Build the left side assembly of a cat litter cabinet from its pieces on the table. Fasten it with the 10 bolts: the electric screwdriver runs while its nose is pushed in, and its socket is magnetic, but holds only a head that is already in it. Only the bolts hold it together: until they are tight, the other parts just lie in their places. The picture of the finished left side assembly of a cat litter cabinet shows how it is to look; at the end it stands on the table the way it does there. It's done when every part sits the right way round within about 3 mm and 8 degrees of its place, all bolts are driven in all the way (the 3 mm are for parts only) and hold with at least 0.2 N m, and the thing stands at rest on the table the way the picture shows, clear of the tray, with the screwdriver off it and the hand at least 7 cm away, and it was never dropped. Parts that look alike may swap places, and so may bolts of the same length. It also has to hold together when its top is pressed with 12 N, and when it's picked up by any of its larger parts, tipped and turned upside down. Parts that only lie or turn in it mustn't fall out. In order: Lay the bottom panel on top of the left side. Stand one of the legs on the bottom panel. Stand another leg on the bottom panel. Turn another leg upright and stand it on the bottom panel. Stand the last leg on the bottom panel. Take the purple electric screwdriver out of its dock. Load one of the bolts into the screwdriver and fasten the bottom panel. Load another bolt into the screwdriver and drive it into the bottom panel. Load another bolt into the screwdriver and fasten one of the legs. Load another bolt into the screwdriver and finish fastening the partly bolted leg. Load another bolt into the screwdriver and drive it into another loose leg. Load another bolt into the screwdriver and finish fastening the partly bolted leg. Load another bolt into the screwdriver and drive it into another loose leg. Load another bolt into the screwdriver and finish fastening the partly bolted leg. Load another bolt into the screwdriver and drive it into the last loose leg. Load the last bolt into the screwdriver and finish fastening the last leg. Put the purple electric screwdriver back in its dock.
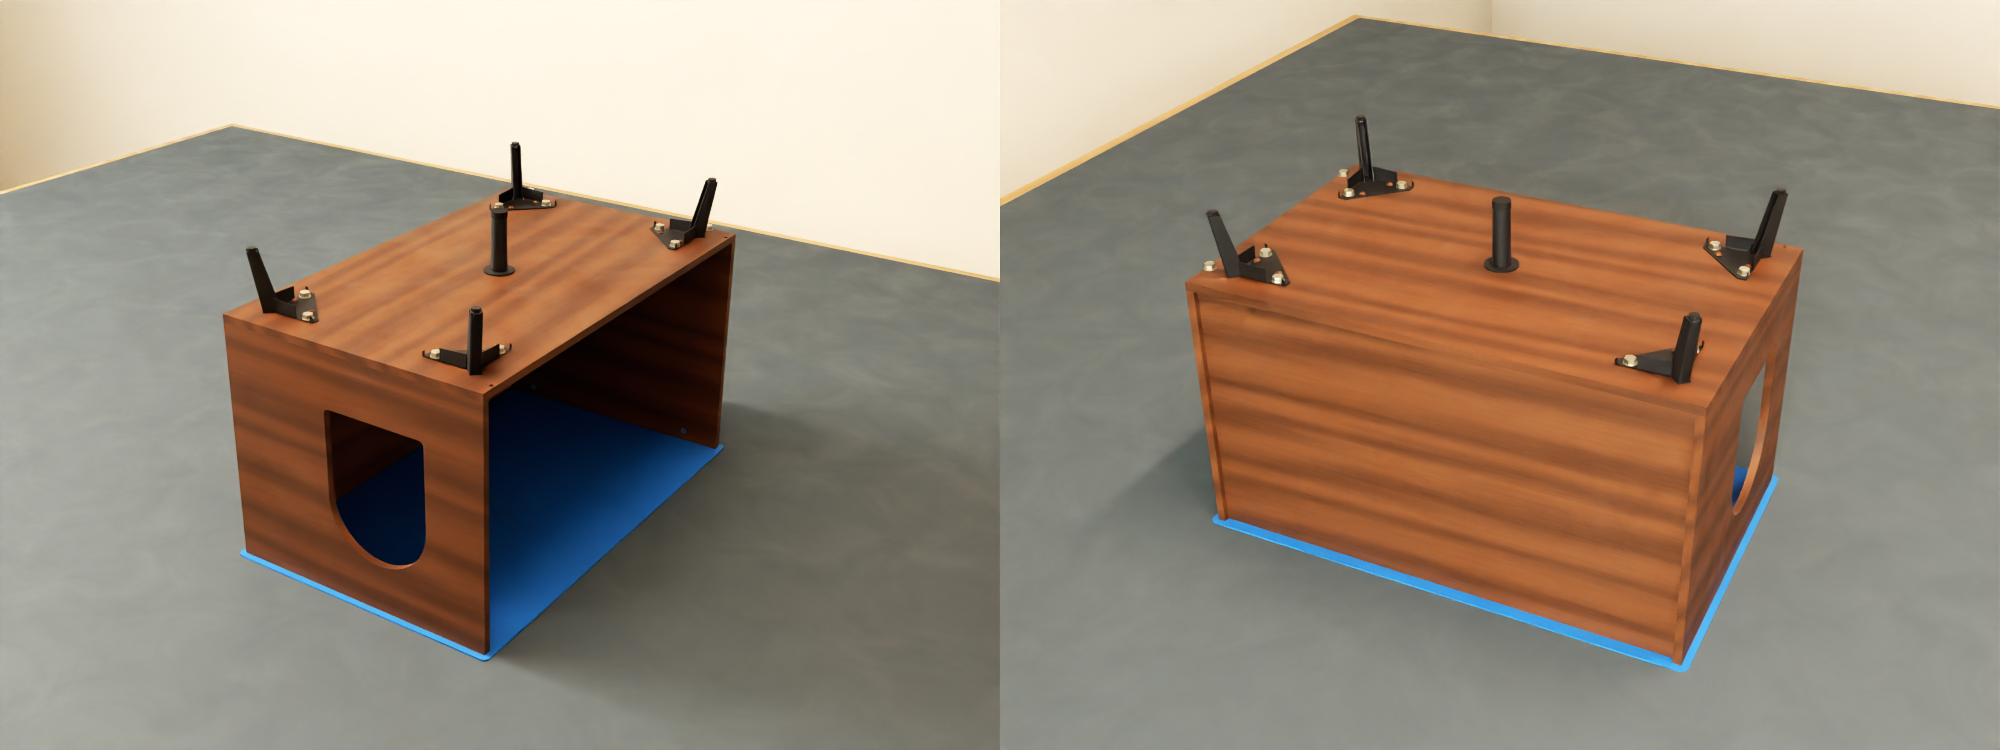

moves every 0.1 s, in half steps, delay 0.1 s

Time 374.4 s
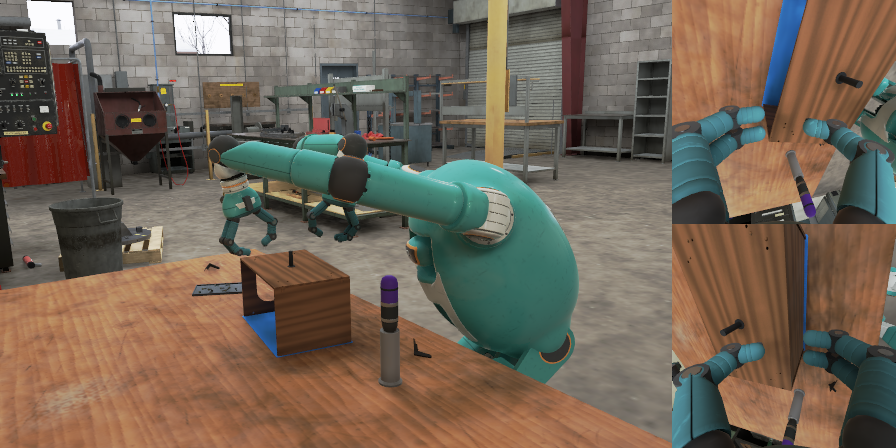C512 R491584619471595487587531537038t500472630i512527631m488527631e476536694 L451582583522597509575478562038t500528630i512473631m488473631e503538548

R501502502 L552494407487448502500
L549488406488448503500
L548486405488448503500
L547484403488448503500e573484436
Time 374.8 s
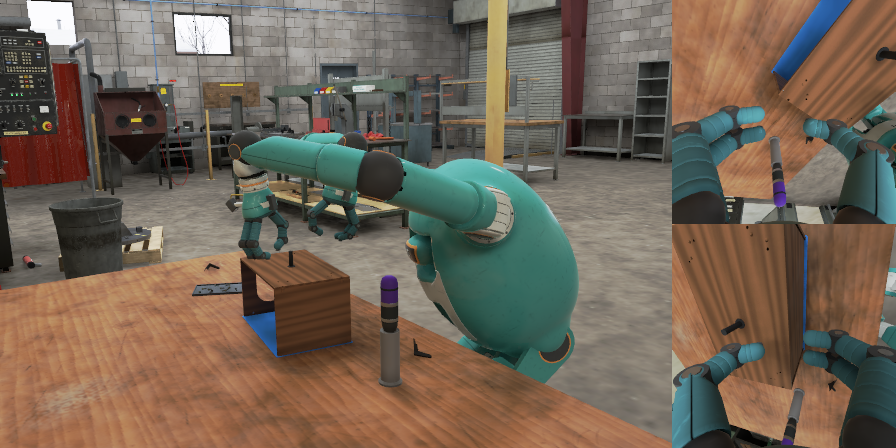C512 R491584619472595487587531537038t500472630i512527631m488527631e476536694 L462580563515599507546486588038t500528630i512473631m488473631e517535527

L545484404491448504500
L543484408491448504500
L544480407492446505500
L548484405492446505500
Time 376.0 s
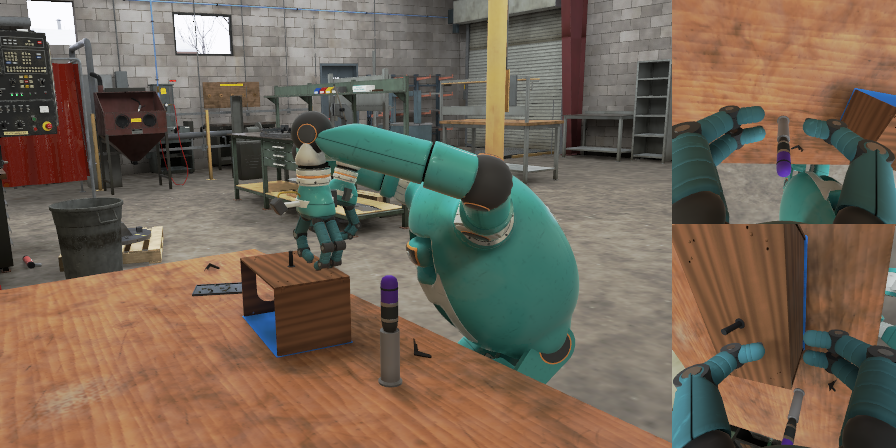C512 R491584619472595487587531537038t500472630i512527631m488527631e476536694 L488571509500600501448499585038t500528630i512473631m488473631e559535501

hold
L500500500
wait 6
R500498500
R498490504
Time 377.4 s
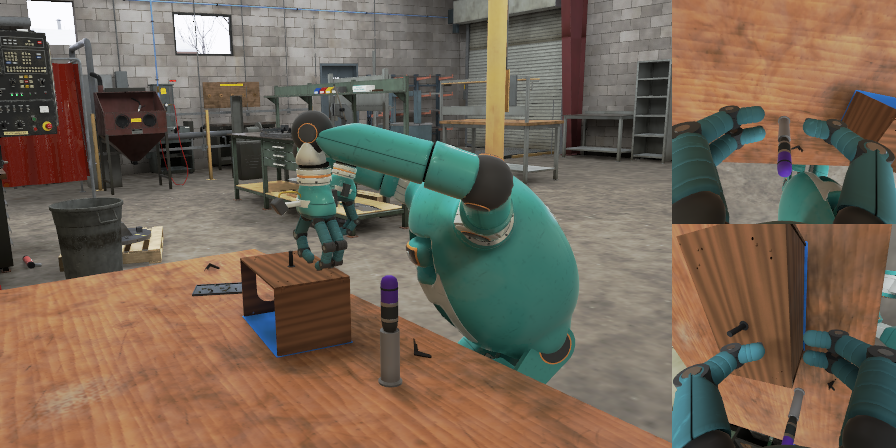C512 R490581622471595487587531537038t500472630i512527631m488527631e476536698 L488571508500600501447499585038t500528630i512473631m488473631e559535501

R473500591e525510608
R469498596
R471498598
R471500598 L500502500
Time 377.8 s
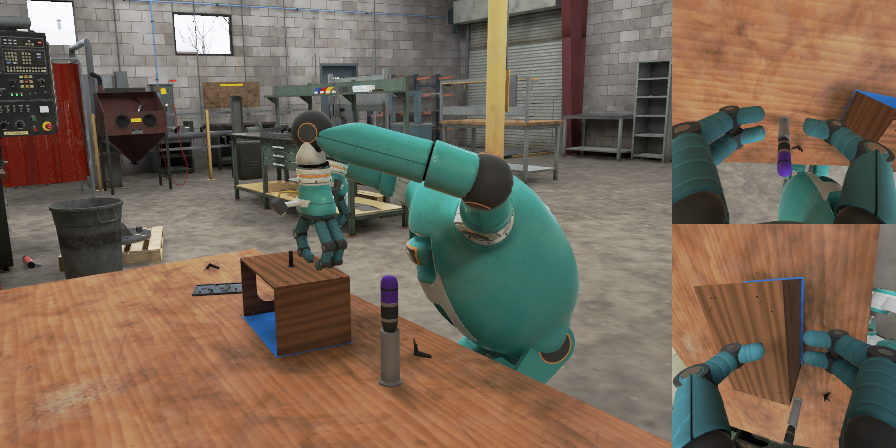C512 R484581641471595487587532537038t500472630i512527631m488527631e481538720 L488571509500600501447499585038t500528630i512473631m488473631e559535501

R472500597m500499500
R472506597504492499500
R470512593507482500500t500501500
R473524584513462498500t500504499i500497499m500498499
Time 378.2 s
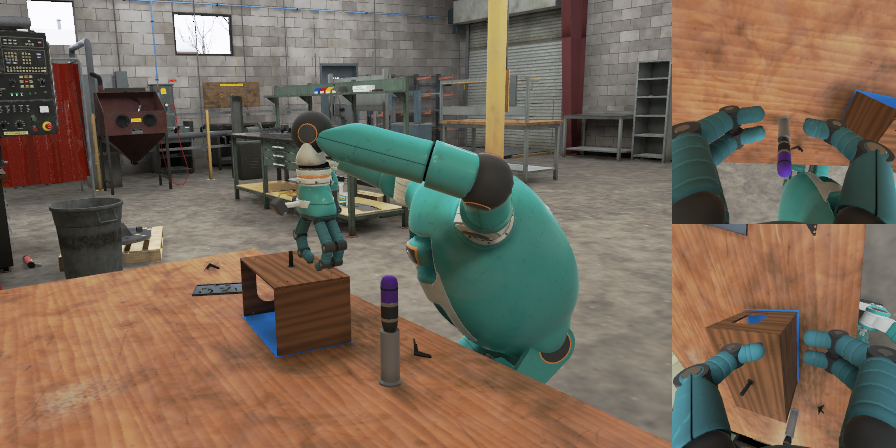C512 R478582662472595487586531540038t500472630i512527631m488527631e495542743 L488571509500600501447499585038t500528630i512473631m488473631e559535501

R477534575519444497500t500507497i500494498m500495498
R479540564523434495500t500513495i500489496m500490496
R481544555523430495500t500513494i500489495m500489495
R482546550520428494500t500513494i500488495m500488495
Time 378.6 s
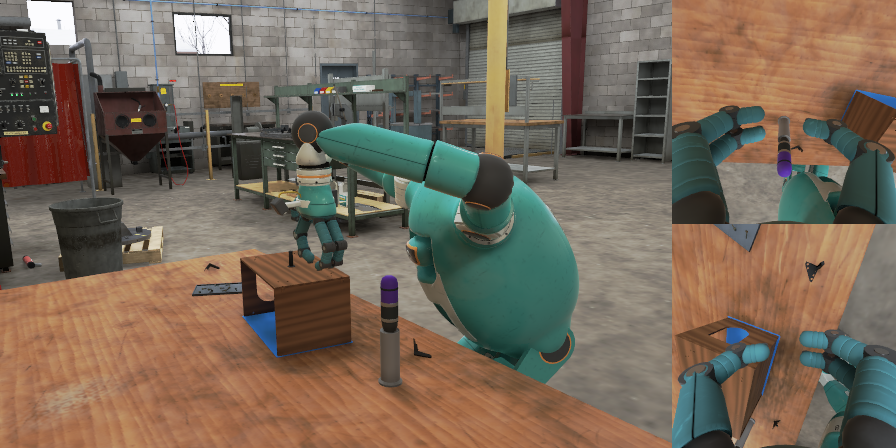C512 R473588679479597490566522571025t500479627i512521629m488522629e509544754 L488571509500600501447499585038t500528630i512473631m488473631e559535501

R482546550519428492500t500508498i500492498m500492498
R482548550516428492500i500495500m500494500
R483548551516428492500t500502502i500497502m500497502
R485546550513426491500t500491506i500506505m500506505
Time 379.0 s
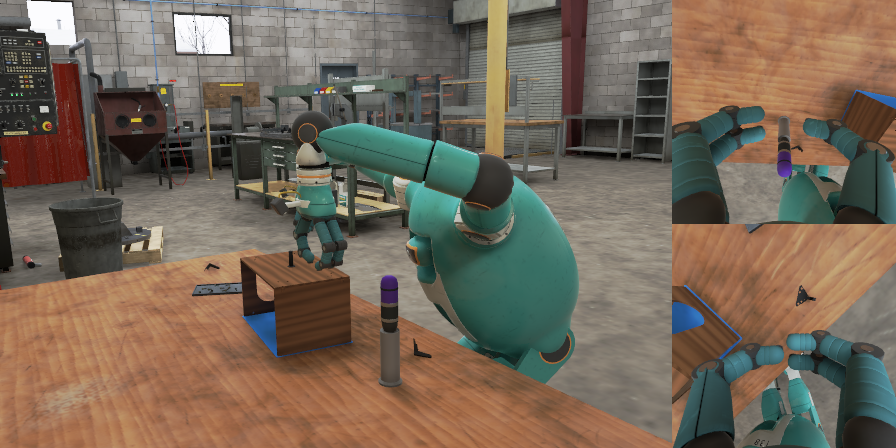C512 R469598689489599494521508597002t500491623i512510625m488510625e513545757 L488571509500600501447499585038t500528630i512473631m488473631e559535501

R484548549511428491500t500492506i500506505m500506505
R485554543508438490500
R486562533507450493500
R493568522504466495500e493508497
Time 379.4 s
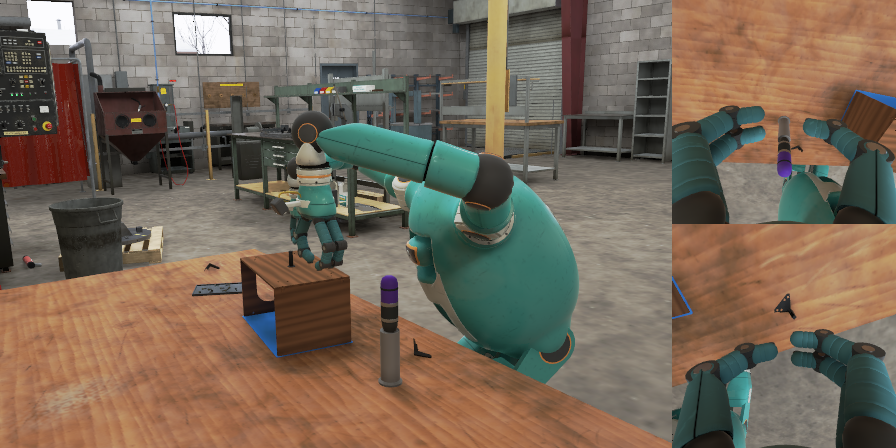C512 R466609700498600499472501596013t500484629i512515630m488515630e514547759 L488571509500600501447500585038t500528630i512473631m488473631e559535501

R496566512502482499500
R498552504500492500500
R500542500
R500524500
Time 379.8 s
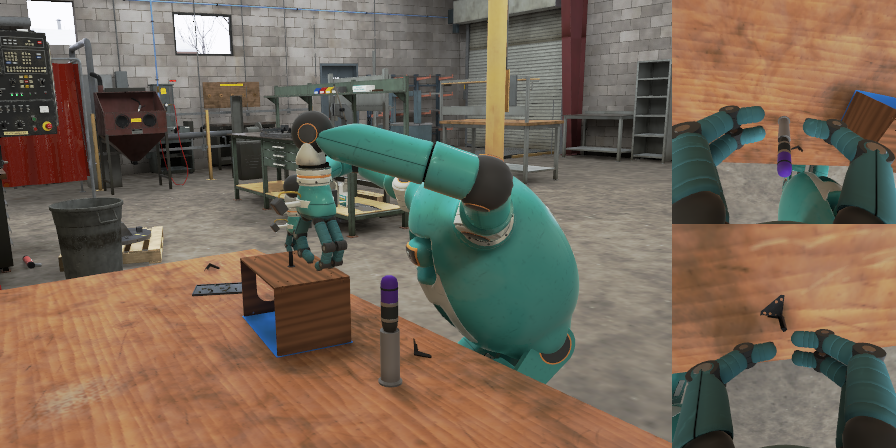C512 R465623703500600500456500590014t500484629i512515631m488515631e513549758 L488571509500600501447499585038t500528630i512473631m488473631e559535501

hold
hold
hold
hold
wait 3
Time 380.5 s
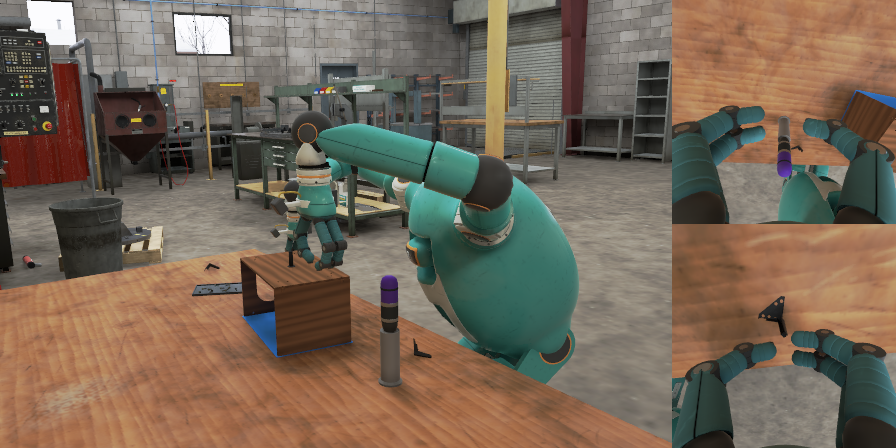C512 R465626703500600500456500590014t500484629i512515631m488515631e512550758 L488571509500600501447500585038t500528630i512473631m488473631e559535501

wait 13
R500504500
R499514498
R499526498500502500500
R499532498
R499532498
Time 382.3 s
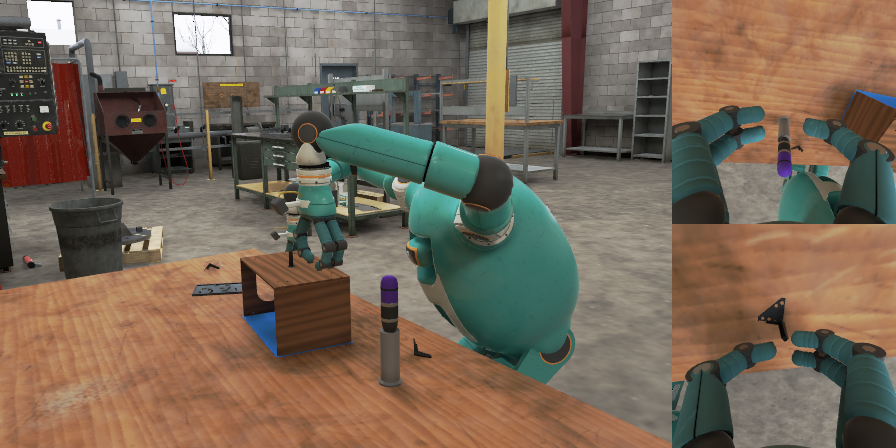C512 R465629703500600500456500590014t500484629i512515631m488515631e511551758 L488571509500600501447500585038t500528630i512473631m488473631e559535501

R499530498
R500524500
R500514500
hold
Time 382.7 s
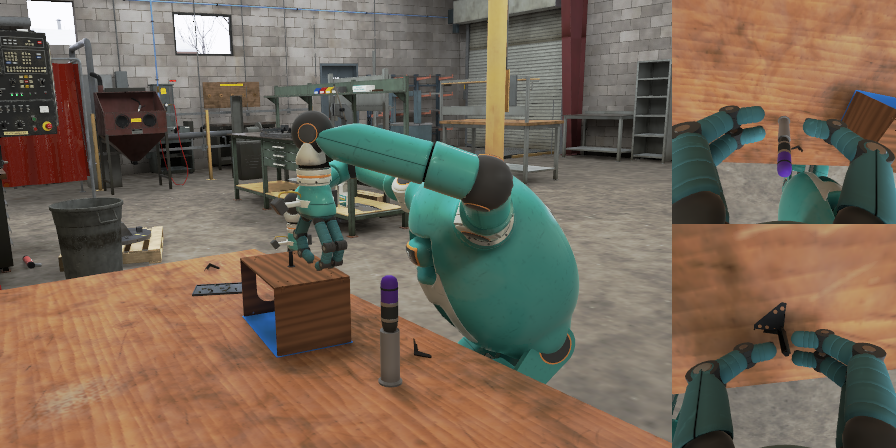C512 R465635702500600500456500590014t500484629i512515631m488515631e510553757 L488571509500600501447500585038t500528630i512473631m488473631e559535501

hold
Rt500502500i500498500m500498500
Rt500503499i500498499m500498499
Rt500505498i500497498m500497498
hold
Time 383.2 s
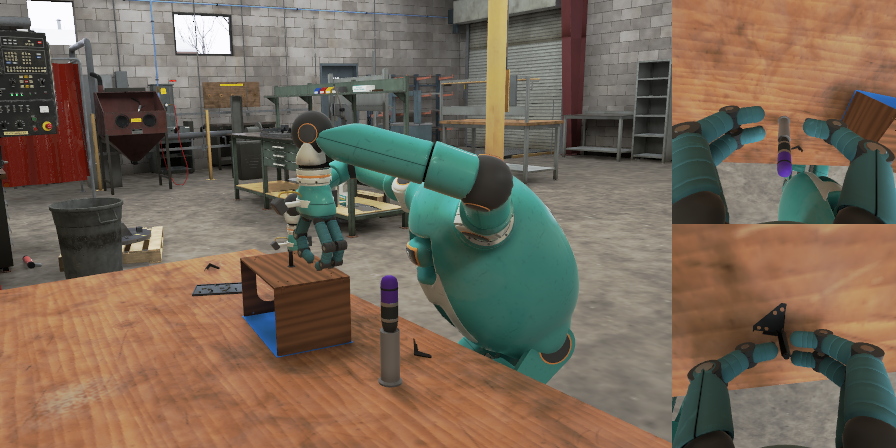C512 R465635702500600500456500590011t500486629i512514630m488514630e509554757 L488571509500600501447500585038t500528630i512473631m488473631e559535501

Ri500498499m500498499
hold
Rt500501500
Ri500499500m500499500
Rt500501500m500499500
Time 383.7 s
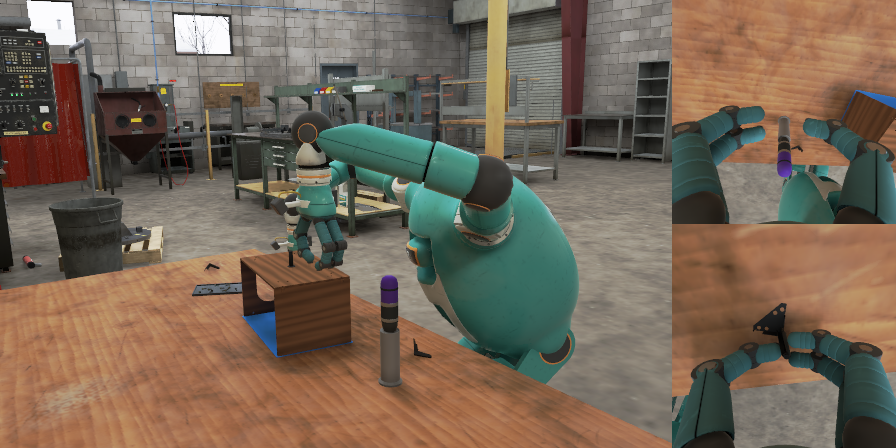C512 R465635702500600500456500590006t500489628i512512629m488512629e510554757 L488571509500600501447500585038t500528630i512473631m488473631e559535501

Rt500501500i500499501
Rm500499501
Rt500501500i500499500m500499500
Rt500502500i500498500m500498500
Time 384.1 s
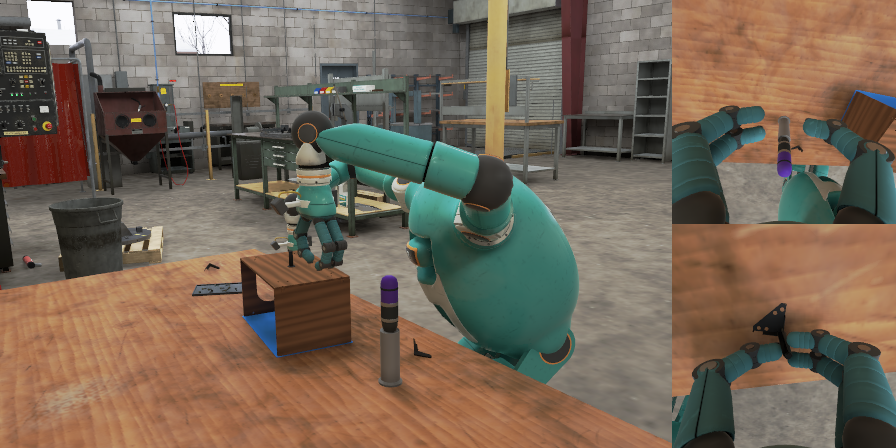C512 R465635702500600500456500590004t500490628i512511630m488511629e510554757 L488571509500600501447500585038t500528630i512473631m488473631e559535501

hold
Rm500498500
Rt500502499i500498499
hold
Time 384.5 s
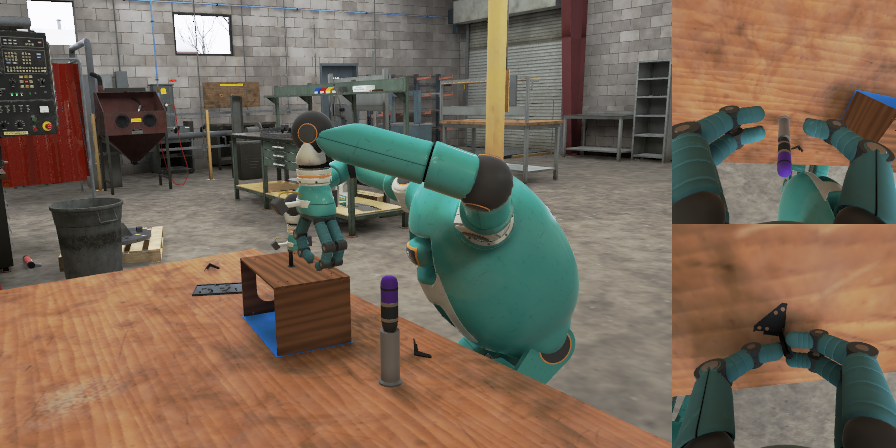C512 R465635702500600500456500590001t500491628i512510630m488508629e510554757 L488571509500600501447500585038t500528630i512473631m488473631e559535501

Ri500497499m500499500
R500498500
R500494500
R501488502m500499500
R501486502
R500488500
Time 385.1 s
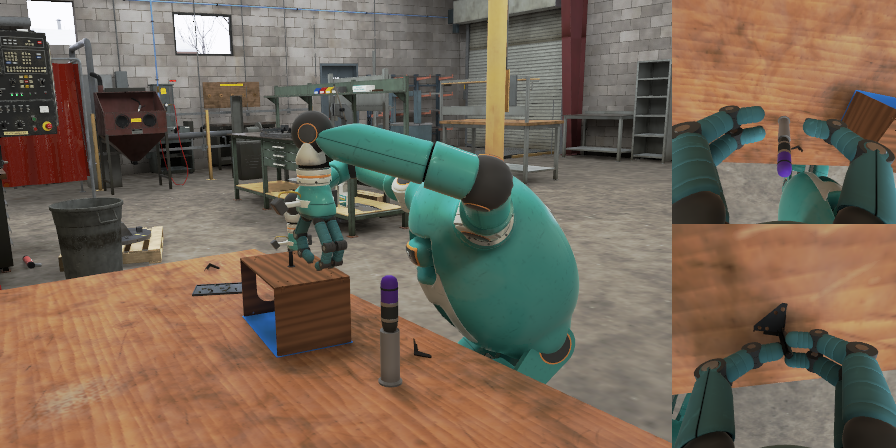C512 R465634702500600500456500590000t500491628i512510630m488508629e510553757 L488571509500600501447500585038t500528630i512473631m488473631e559535501

hold
R500498500t500503499
hold
hold
Ri500496498
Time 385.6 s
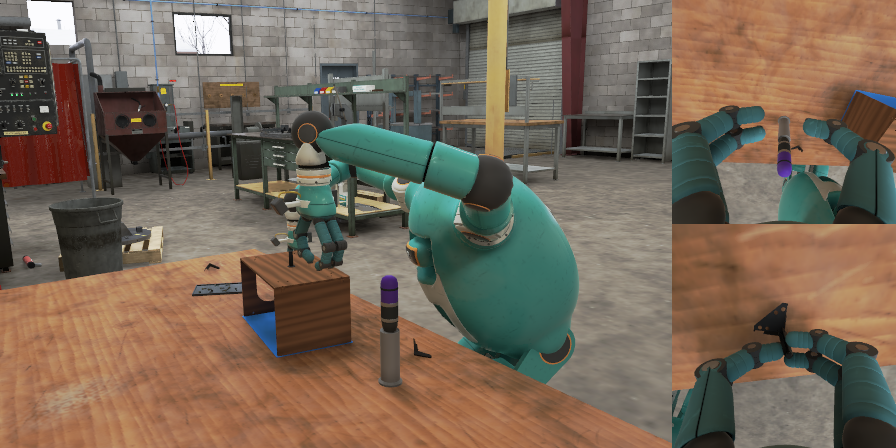C512 R465632703500600500456500590000t500492629i512510630m488507629e510552758 L488571509500600501447500585038t500528630i512473631m488473631e559535501

Rm500499500
hold
hold
hold
hold
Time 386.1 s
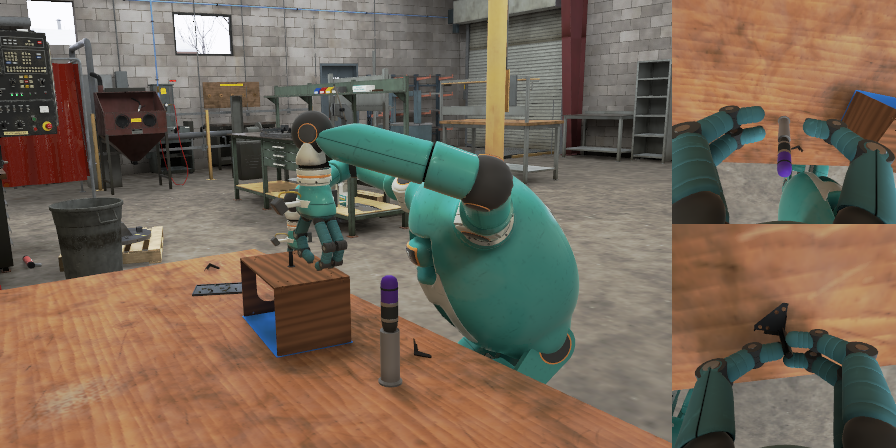C512 R465632703500600500456500590000t500492629i512510630m488506629e510552758 L488571509500600501447500585038t500528630i512473631m488473631e559535501

R500492500
R501476497
R502454492
R502430484
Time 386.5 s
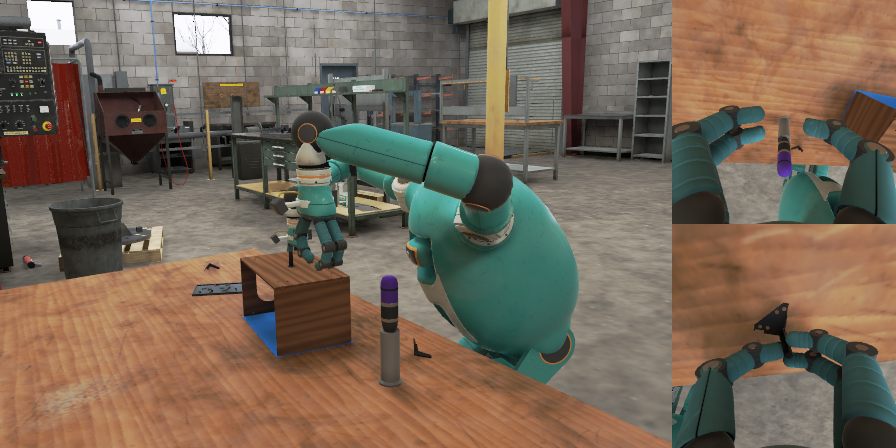C512 R465629702500600500456500590000t500492629i512510630m488506629e511552758 L488571509500600501447500585038t500528630i512473631m488473631e559535501

R503412479
R504400476
R503396475
R503396472
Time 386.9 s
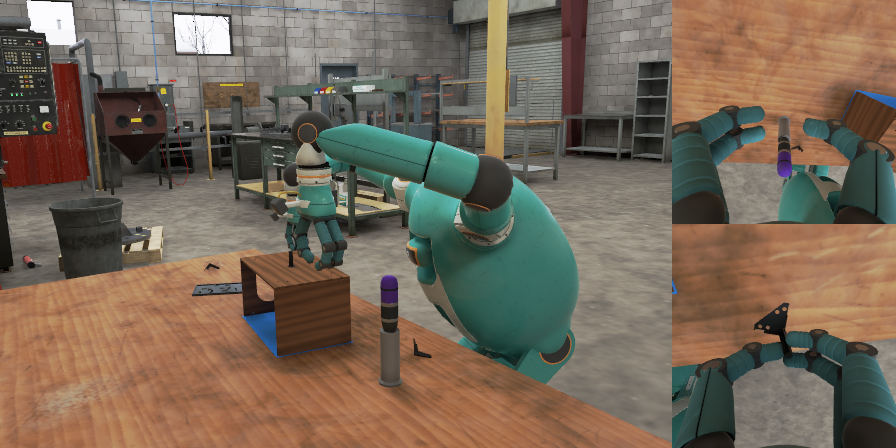C512 R466609698500600500456500590000t500492628i512510630m488506629e511548757 L488571509500600501447500585038t500528630i512473631m488473631e559535501

R507404462
R510416441501496497500e453488464
R511436421502494499500
R510458405503492498500
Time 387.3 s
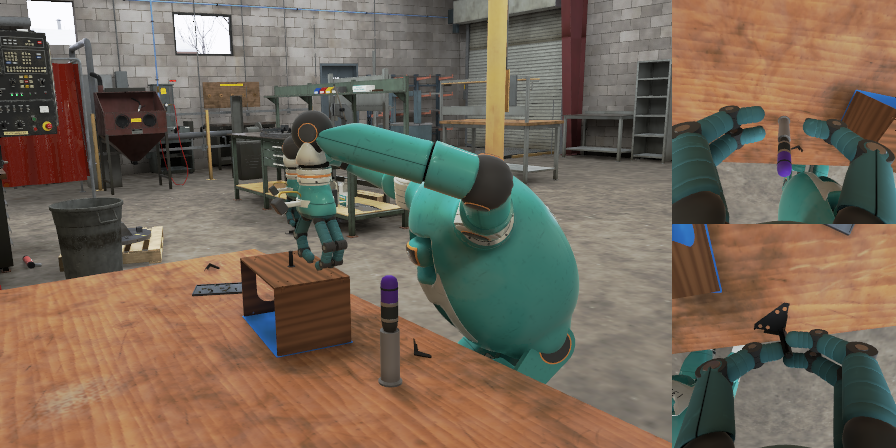C512 R467590687500600500455500589000t500492628i512510630m488506629e505546752 L488571509500600500447500585038t500528630i512473631m488473631e559535501

R512478397503492498500
R514488393503492498500
R518492395503490498500
R520492399502490499500e449482411
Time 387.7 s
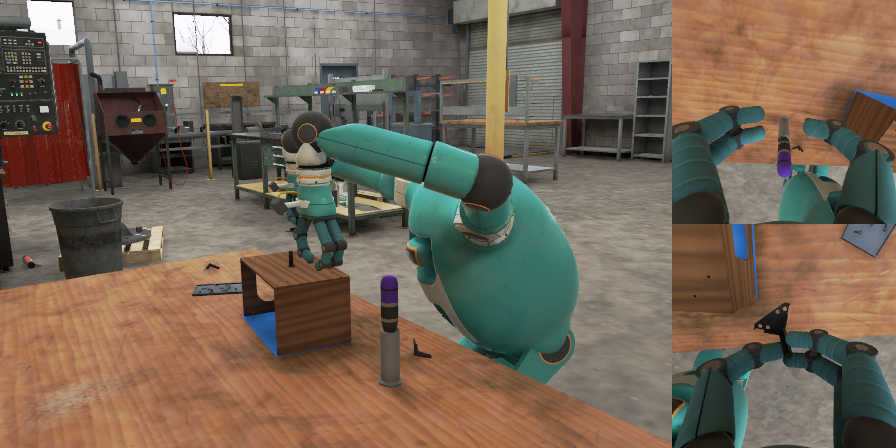C512 R470585666502600503449498586000t500492628i512510630m488506629e489546736 L488571509500600500447500585038t500528630i512473631m488473631e559535501

R517500413502492499500e468470425
R514516436 Le503496501
R509530463500498500500
R505536485
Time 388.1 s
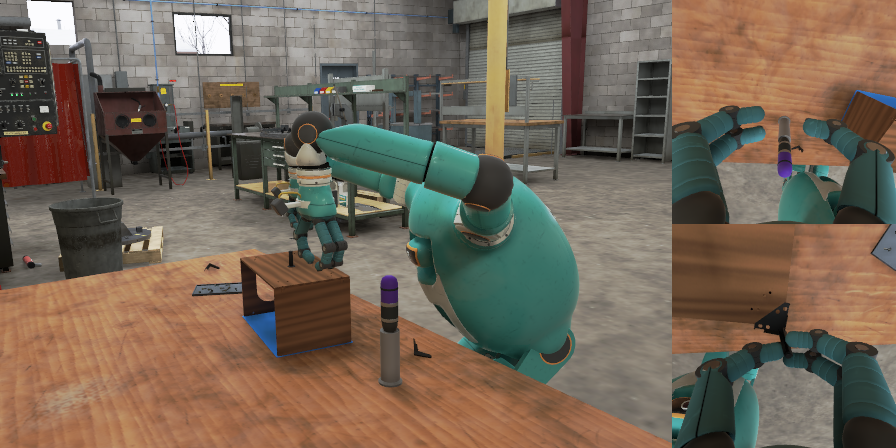C512 R474586649502600505445497584000t500492628i512510630m488506629e480542720 L488571508500600501447500585038t500528630i512473631m488473631e559535501

R501532497499498498500
R498514501
hold
R500500500
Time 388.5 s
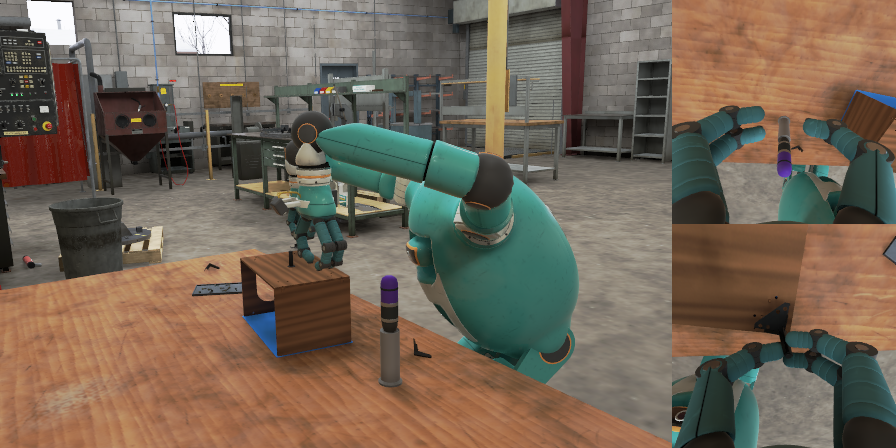C512 R474592648503600505444497583000t500492628i512510630m488506629e479545719 L488571509500600501447500585038t500528630i512473631m488473631e559535501

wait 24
Ri500495498
hold
hold
hold
hold
hold
hold
hold
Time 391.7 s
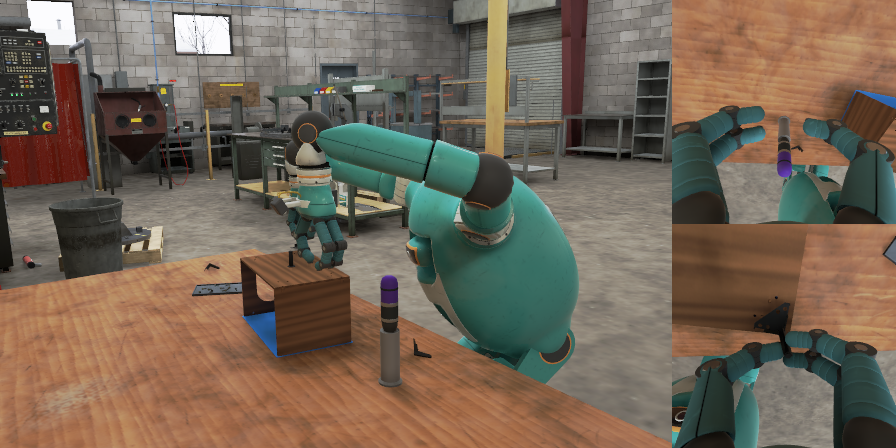C512 R474591648503600505444498583000t500492629i512509631m488506629e479545719 L488571509500600501447500585038t500528630i512473631m488473631e559535501

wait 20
R498502497501498502500
R497504492503494501500
R498504489503492501500
R497504488504490502500
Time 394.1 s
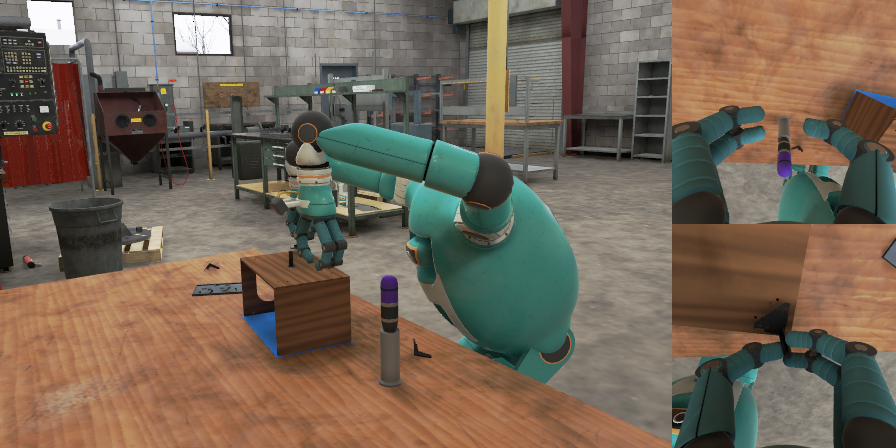C512 R474592647502600506443497582000t500492629i512509631m488506629e478545718 L488571509500600501447500585038t500528630i512473631m488473631e559535501

R498504489504490502500
R498506494
hold
hold
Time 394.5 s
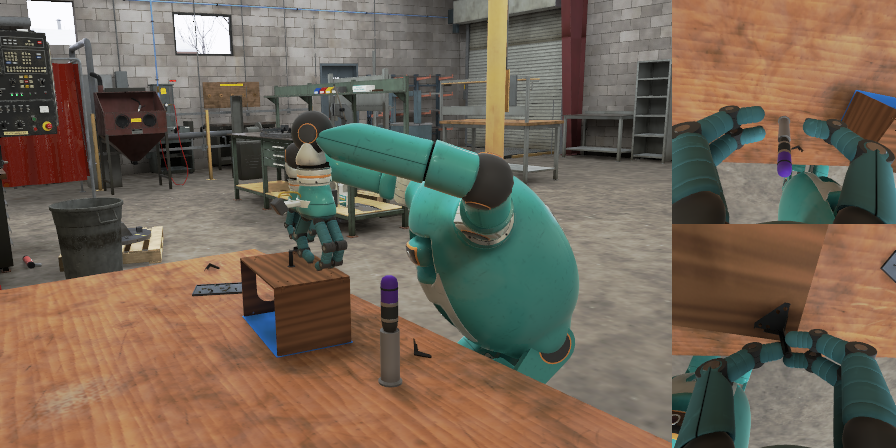C512 R473593645501600508438494578000t500492629i512509631m488506629e477545714 L488571509500600501447500585038t500528630i512473631m488473631e559535501

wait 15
Rt500502499
hold
hold
hold
hold
hold
hold
hold
hold
hold
Ri500495497
hold
hold
hold
hold
hold
hold
hold
hold
hold
hold
hold
hold
hold
hold
R499502498502498499500
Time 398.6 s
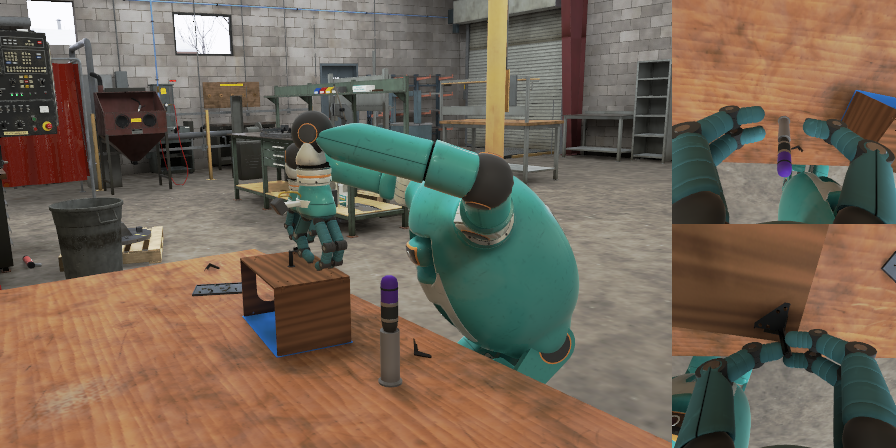C512 R473593645501600508438494578000t500492629i512509631m488506629e477545714 L488571509500600501447500585038t500528630i512473631m488473631e559535501

R497504499502498496500
R497504499502498496500
R498504501
R501504502
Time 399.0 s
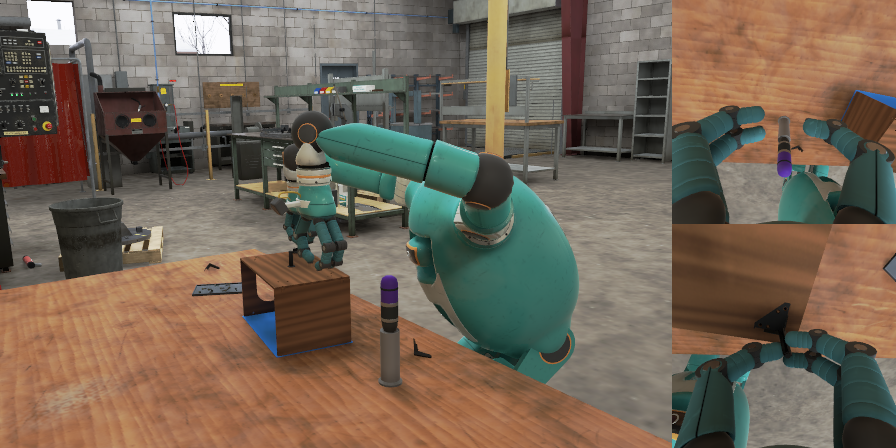C512 R473594645503600509437494577000t500492629i512509631m488506629e477546714 L488571509500600501447500585038t500528630i512473631m488473631e559535501

R501506502498500501500
hold
hold
hold
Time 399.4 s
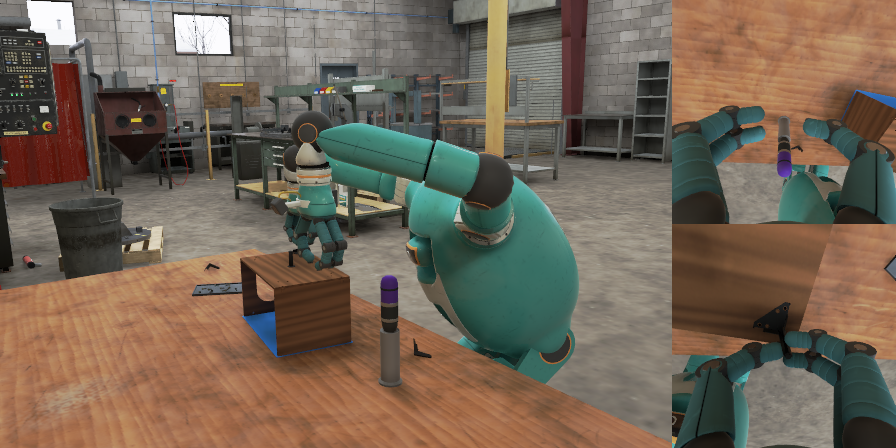C512 R473595645502600509437495577000t500492629i512509630m488506629e477546714 L488571509500600501447500585038t500528630i512473631m488473631e559535501

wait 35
Rt500503499
hold
hold
hold
hold
hold
hold
Rt500502499i500496498
Rt500501500i500499499
Rt500499500i500501500m500501500
Rt500498500i500502500m500502500
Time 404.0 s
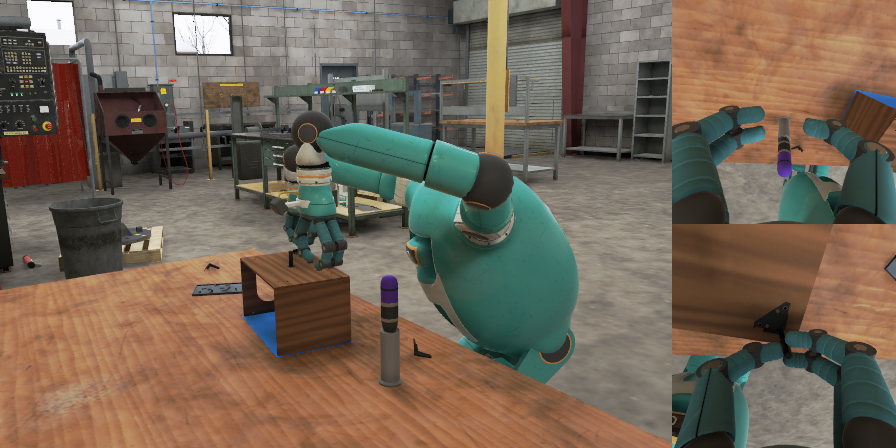C512 R473595645502600509437495577000t500492629i512509631m488506629e477546714 L488571509500600501447500585038t500528630i512473631m488473631e559535501

Rt500497500i500502500m500503500
Rt500497500i500501500m500503501
Rt500495500i500503500m500505501
Rt500495500i500504500m500506501
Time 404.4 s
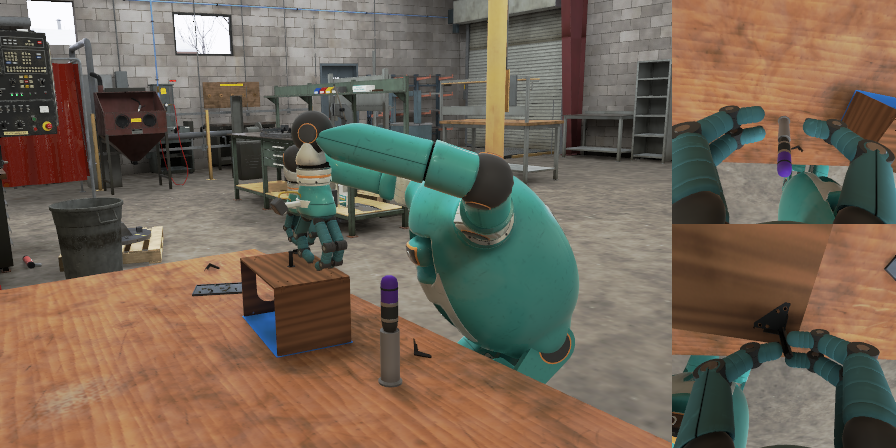C512 R473595645502600509437495577003t500489629i512511631m488509629e477546714 L488571509500600501447500585038t500528630i512473631m488473631e559535501

Rm500505501
hold
hold
hold
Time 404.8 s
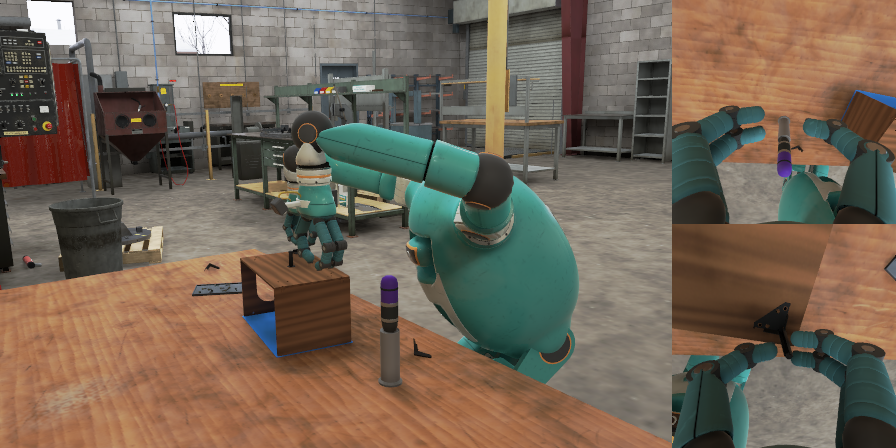C512 R473595645502600509437495577013t500485629i512515631m488514630e477546714 L488571509500600501447500585038t500528630i512473631m488473631e559535501

R500498500
R500488500
R500474500
R500464500
R500458500e509470499
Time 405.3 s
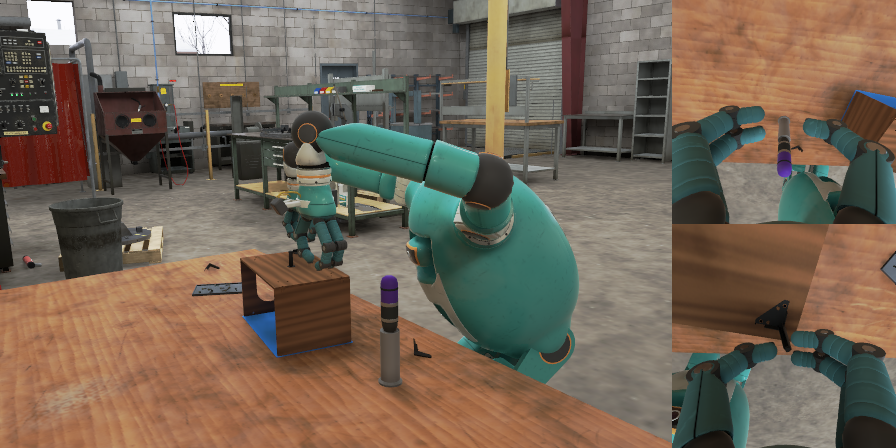C512 R473591645502600508437495577013t500485629i512515631m488514630e477545714 L488571509500600501447500585038t500528630i512473631m488473631e559535501

R500462500e512462500 Le500500500
R500468500
R500480500
R500498500499500498500
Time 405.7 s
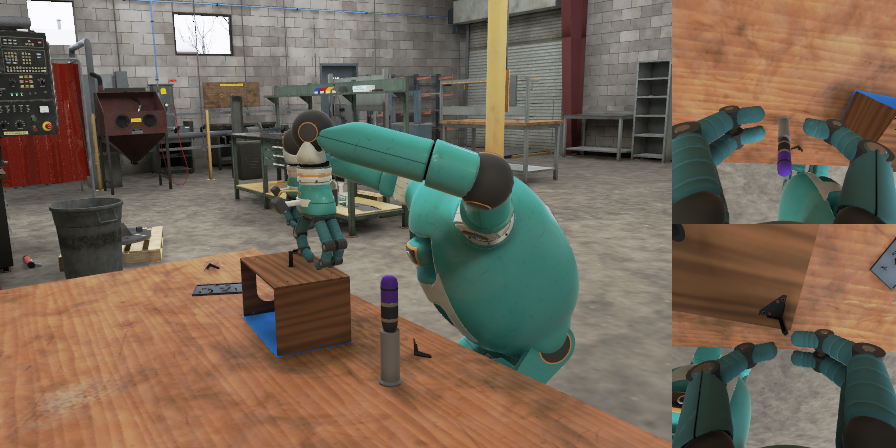C512 R473583645502600508437495577013t500485629i512515631m488514630e479539714 L488571509500600501447500585038t500528630i512473631m488473631e559535501

hold
hold
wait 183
R499498503
R498488508
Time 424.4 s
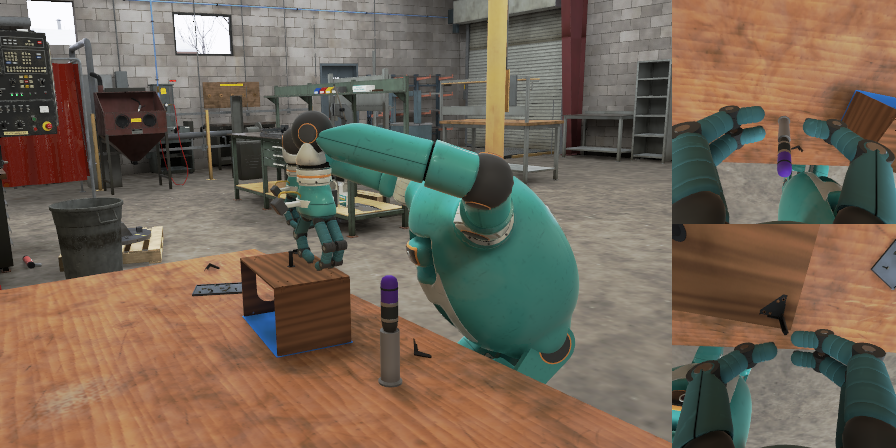C512 R473583645502600508437495577013t500485629i512515631m488514630e479539714 L488571509500600501447500585038t500528630i512473631m488473631e559535501

R491484520
R482490543
R476498566
R470500586500504500500e533504569
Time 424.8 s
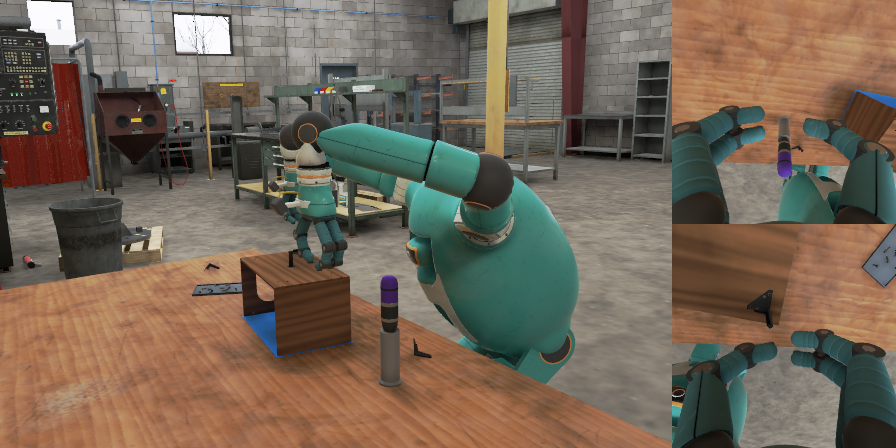C512 R470581652502600508437496577013t500485629i512515631m488514630e480539718 L488571508500600501447499585038t500528630i512473631m488473631e559535501

R466504594501514502500t500498500i500501500m500502500
R462510596501530504500
R463518593501546504500t500497500i500503500m500503500
R467526588501562504500
